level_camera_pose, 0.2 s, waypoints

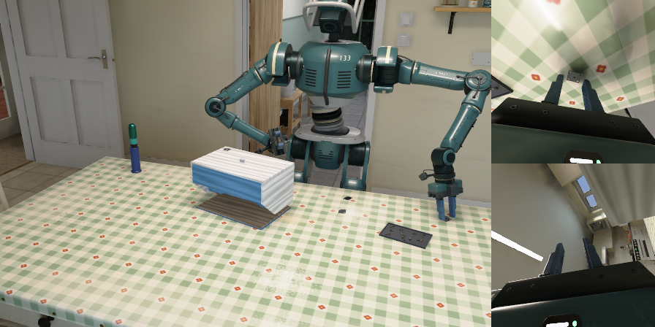R 128 528 1614, 1 -44 -90, 25 87 -42, 36. L 706 736 1387, 13 97 -22, 94 -5 35, 36. Base. Camera 757, 0 36 93, 100 0 0
R532632654501456410525587458036 L677684597513597478594495535036 B500500500

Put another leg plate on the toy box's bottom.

R532632654501457410525587458036 L677685597
